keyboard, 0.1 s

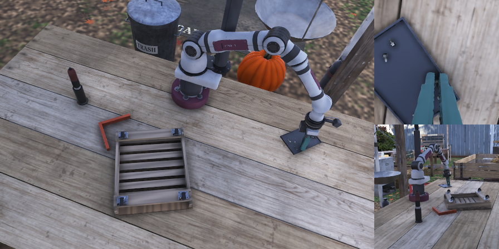R 545 968 565, 11 98 -14, -24 -11 -97, 6. Camera 986, 6 83 56, 100 -7 0

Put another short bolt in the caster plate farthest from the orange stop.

> r2 x6
